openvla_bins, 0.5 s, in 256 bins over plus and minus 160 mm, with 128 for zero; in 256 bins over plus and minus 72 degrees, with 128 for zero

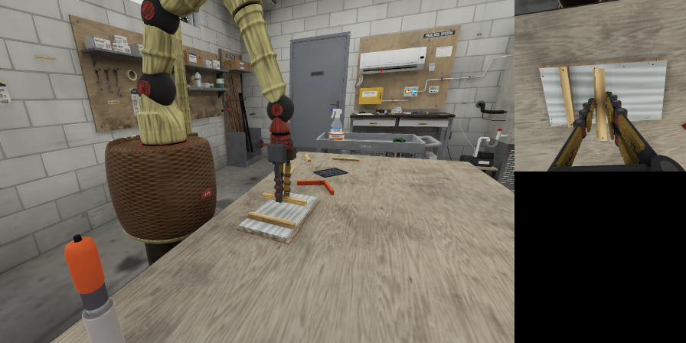R 80 78 776, 4 95 30, 50 -28 82, 22. Base. Camera 1141, -3 -95 -29

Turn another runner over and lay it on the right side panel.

126 144 128 128 127 127 38 128 128 128
